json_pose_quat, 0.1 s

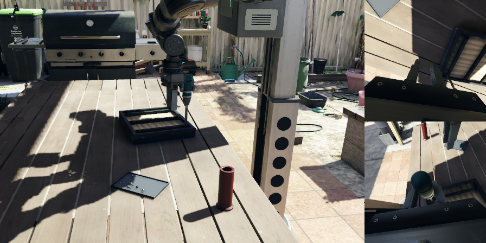R 295 107 197, -14 76 -64, 98 18 1, 36. L 367 280 181, 0 0 -100, 25 -97 0, 28. Base. Camera 453 1439 543, -10 -93 -34, -99 10 2
{"right": {"position": [0.295, 0.107, 0.197], "rotation": [0.326, -0.577, -0.697, -0.276], "gripper": 0.036}, "left": {"position": [0.367, 0.280, 0.181], "rotation": [0.000, -0.992, -0.126, 0.002], "gripper": 0.028}, "base": [0.000, 0.000, 0.000]}

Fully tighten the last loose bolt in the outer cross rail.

{"right": {"gripper": 0.000}, "left": {"position": [0.368, 0.281, 0.181]}}
